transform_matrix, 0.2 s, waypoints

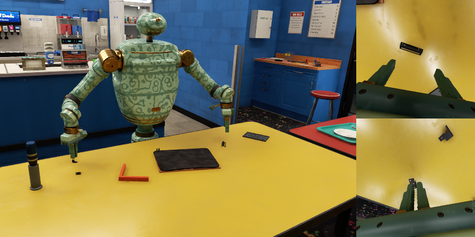R 251 -501 42, 0 0 -100, 63 -78 0, 8. L 398 337 103, 5 7 -100, -82 58 0, 87. Base. Camera 1624 -768 661, -81 51 -30, 52 85 3
right matrix: 0.780 0.626 -0.004 0.251 0.626 -0.780 -0.002 -0.501 -0.004 -0.001 -1.000 0.042; gripper: 0.008
left matrix: -0.577 -0.815 0.054 0.398 -0.812 0.579 0.072 0.337 -0.090 -0.002 -0.996 0.103; gripper: 0.087
base: 0.000 0.000 0.000

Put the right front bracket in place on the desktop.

right matrix: 0.781 0.625 -0.003 0.250 0.625 -0.781 -0.003 -0.500 -0.004 0.000 -1.000 0.031; gripper: 0.009
left matrix: -0.577 -0.815 0.053 0.398 -0.812 0.579 0.072 0.337 -0.089 -0.002 -0.996 0.103
